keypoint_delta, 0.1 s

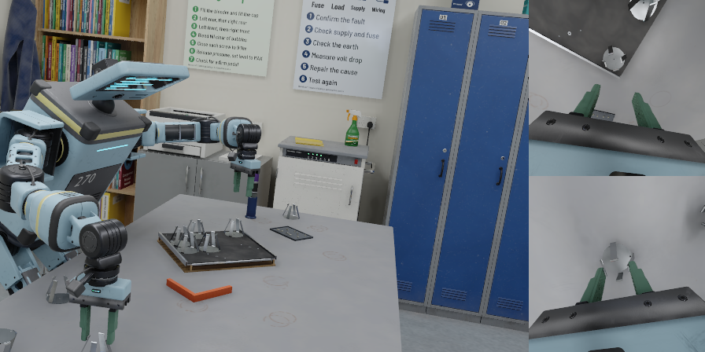R -279 586 1092, 0 100 -1, -100 0 10, 43. L -28 467 2016, 0 100 0, -68 0 74, 58. Base. Camera 649, 2 20 98, 99 -11 0

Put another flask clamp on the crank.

R499484499490500502510499500 L500500500 B500500500
